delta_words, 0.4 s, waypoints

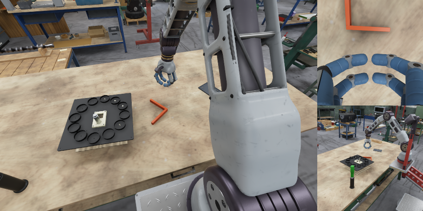R 36 486 604, -4 100 -4, -81 -1 58, 6, tips 19 -11 131, 18 10 130, -18 11 131, -18 -11 131. Base. Head -16 48. Camera 614, 0 74 67, 100 0 0

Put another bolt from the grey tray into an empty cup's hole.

R right 143 down 21 away 47 tipnear 2 cw 16 tipleft 1i500500500r500500500
